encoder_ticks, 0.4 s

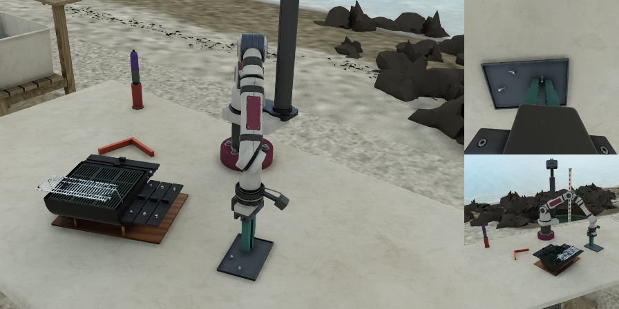R joints -39 52 87 -12 48 106, 360 289 16, 0 0 -100, -98 -18 0, 10. Camera 1178 902 839, -68 -55 -49, -64 77 1
1607,2641,3034,1908,2594,3253,10

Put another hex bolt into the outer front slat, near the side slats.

1607,2643,3034,1908,2592,3253,17
